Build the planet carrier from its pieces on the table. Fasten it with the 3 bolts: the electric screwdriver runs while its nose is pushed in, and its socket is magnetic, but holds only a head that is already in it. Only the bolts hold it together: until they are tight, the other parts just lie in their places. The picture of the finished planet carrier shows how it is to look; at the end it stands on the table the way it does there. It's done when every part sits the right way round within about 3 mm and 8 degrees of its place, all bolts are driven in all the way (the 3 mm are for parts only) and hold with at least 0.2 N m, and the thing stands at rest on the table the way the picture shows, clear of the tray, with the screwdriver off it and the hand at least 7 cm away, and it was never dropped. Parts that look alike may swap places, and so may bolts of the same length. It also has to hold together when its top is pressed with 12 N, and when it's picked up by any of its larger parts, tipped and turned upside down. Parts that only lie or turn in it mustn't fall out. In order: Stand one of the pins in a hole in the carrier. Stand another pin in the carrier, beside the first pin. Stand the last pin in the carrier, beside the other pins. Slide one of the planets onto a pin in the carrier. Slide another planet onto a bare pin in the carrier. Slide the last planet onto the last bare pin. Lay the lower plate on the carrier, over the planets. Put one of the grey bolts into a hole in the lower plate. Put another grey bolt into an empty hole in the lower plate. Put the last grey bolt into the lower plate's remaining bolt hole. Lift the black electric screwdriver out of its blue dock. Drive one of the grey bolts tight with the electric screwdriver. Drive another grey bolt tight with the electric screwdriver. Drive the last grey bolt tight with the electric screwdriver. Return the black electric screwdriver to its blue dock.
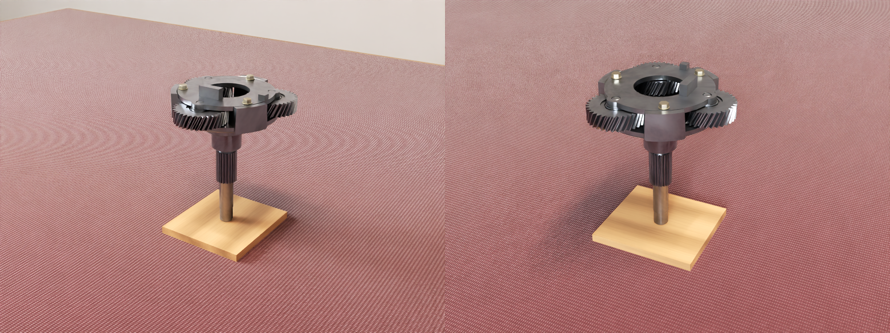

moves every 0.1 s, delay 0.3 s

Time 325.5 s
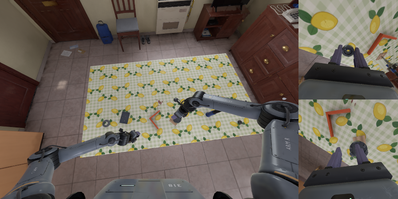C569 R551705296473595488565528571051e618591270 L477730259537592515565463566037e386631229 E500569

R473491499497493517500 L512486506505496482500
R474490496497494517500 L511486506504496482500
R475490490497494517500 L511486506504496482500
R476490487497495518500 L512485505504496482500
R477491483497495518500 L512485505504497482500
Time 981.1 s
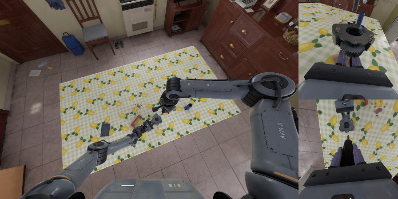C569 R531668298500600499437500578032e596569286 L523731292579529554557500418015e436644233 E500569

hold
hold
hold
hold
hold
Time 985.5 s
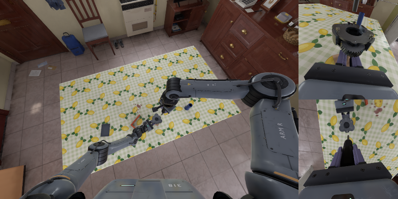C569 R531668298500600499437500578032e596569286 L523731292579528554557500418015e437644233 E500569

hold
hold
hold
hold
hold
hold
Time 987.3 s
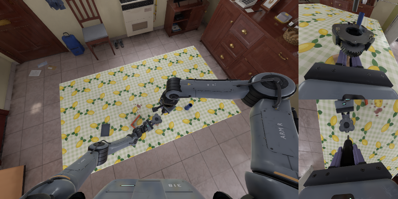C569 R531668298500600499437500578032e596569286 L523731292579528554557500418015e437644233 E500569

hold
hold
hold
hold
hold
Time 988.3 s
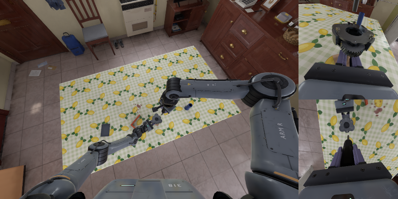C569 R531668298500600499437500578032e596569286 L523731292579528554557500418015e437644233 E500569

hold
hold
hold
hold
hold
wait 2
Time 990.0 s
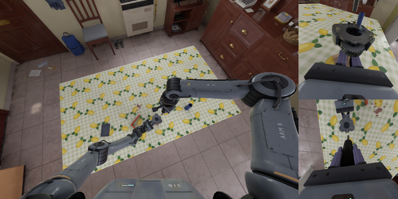C569 R531668298500600499437500578032e596569286 L523731292579528554557500418015e437644233 E500569

hold
hold
hold
hold
hold
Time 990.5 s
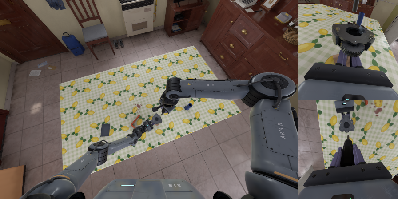C569 R531668298500600499437500578032e596569286 L523731292579528554557500418015e437644233 E500569

hold
hold
hold
hold
hold
hold
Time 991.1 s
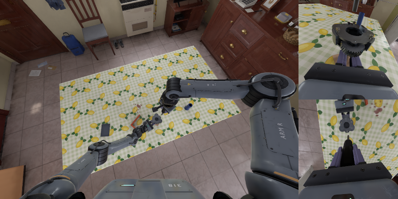C569 R531668298500600499437500578032e596569286 L523731292579528554557500418015e437644233 E500569

hold
hold
hold
hold
hold
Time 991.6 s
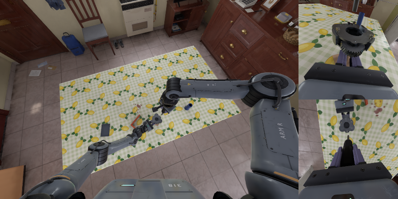C569 R531668298500600499437500578032e596569286 L523731292579528554557500418015e437644233 E500569

hold
hold
hold
hold
hold
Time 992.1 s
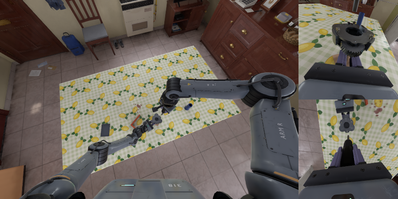C569 R531668298500600499437500578032e596569286 L523731292579528554557500418015e437644233 E500569

hold
hold
hold
hold
hold
hold
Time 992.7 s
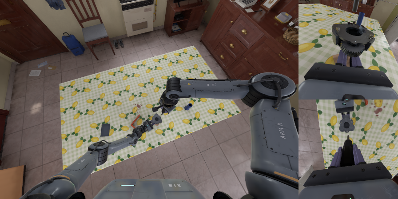C569 R531668298500600499437500578032e596569286 L523731292579528554557500418015e437644233 E500569

hold
hold
hold
hold
hold
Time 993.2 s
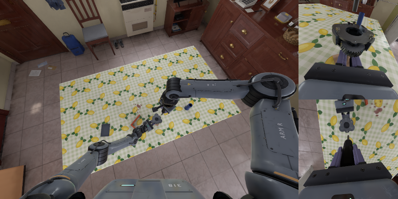C569 R531668298500600499437500578032e596569286 L523731292579528554557500418015e437644233 E500569

hold
hold
hold
hold
hold
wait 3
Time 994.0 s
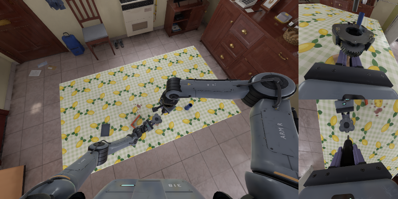C569 R531668298500600499437500578032e596569286 L523731292579528554557500418015e437644233 E500569

hold
hold
R499499499
R497501497
R494502495
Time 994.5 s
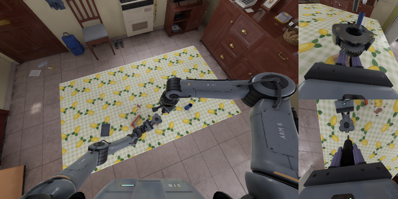C569 R531668298500600499437500578032e596569286 L523731292579528554557500418015e437644233 E500569

R492503493
R492504492
R493504493
R496502496
hold
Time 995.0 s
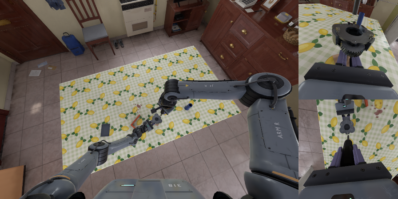C569 R528670296500600499437500578032e594571287 L523731292579528554557500418015e437644233 E500569

hold
hold
hold
hold
hold
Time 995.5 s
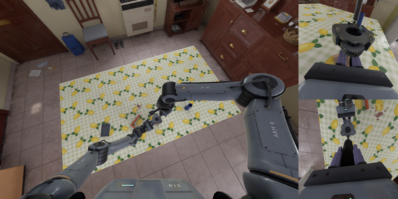C569 R527671294500600499437500578032e593572287 L523731292579528554557500418015e437644233 E500569

hold
hold
hold
hold
hold
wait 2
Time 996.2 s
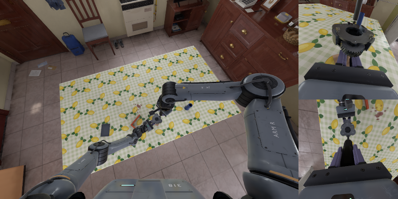C569 R527671294500600499437500578032e593572287 L523731292579528554557500418015e437644233 E500569

hold
hold
hold
hold
hold
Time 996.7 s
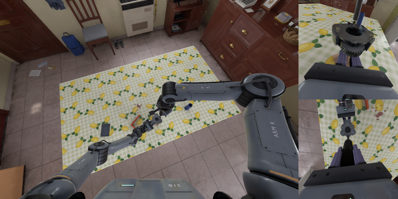C569 R527671294500600499437500578032e593572287 L523731292579528554557500418015e437644233 E500569

hold
hold
hold
hold
R499499500
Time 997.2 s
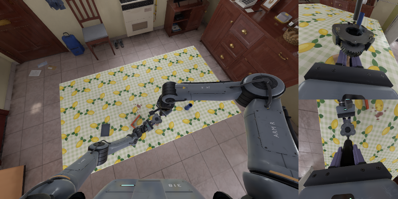C569 R527671294500600499437500578032e593572287 L523731292579528554557500418015e437644233 E500569

hold
R500500500
R501501500
R501502500
R501502500
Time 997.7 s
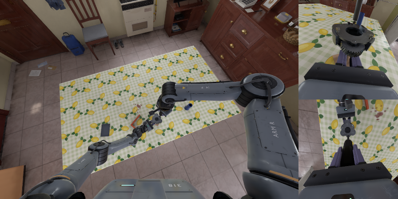C569 R526671294500600499437500578032e593572287 L523731292579528554557500418015e437644233 E500569

R501502500e499498501
R501503499 Le502500500
R501503499
R501504499
R501505499
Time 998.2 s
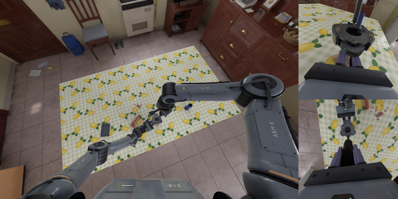C569 R527672294500600500437500578032e593571287 L523731292579528554557500418015e436644233 E500569

R501505499
R501505499
hold
hold
R501505499
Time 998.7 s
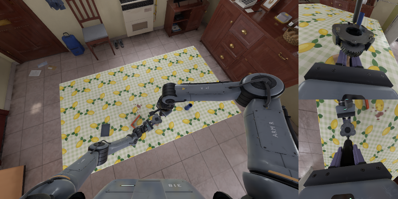C569 R527673294499600500437500578032e593572287 L523731292579528554557500418015e437644233 E500569

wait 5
R502506499
hold
R501506499
hold
hold
R501507498
hold
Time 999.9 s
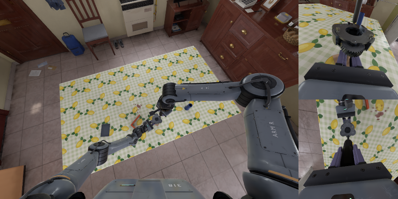C569 R527673294500600499437500578032e592572287 L523731292579528554557500418015e437644233 E500569

hold
hold
hold
hold
R501508498
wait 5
R502509498
hold
hold
R501509498
hold
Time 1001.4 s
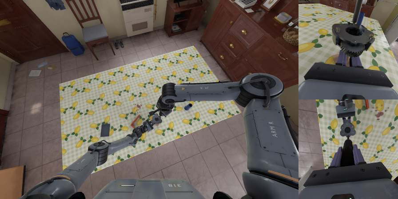C569 R527673294500600499437500578032e592572287 L523731292579528554557500418015e437644232 E500569

hold
hold
R502510498
hold
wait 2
R502511498
